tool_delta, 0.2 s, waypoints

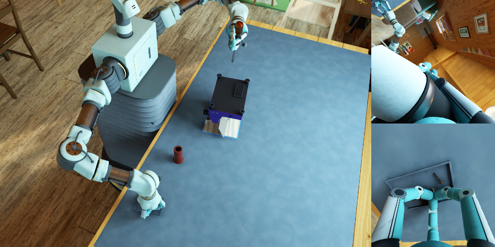R -134 1273 529, 0 100 0, 53 0 -85, 0, tips 0 -9 131, 7 4 131, -7 3 129. L 214 828 1058, -17 -1 -99, 99 1 -17, 15, tips 0 -20 141, 8 -9 152, -14 -7 155. Base. Camera 2034, 1 79 61, 100 -1 0

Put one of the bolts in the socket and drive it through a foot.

R499500495500500500499t500501500i498499498m501500501 L497495518502501500517t501475478i502512499m499514498 B500500500
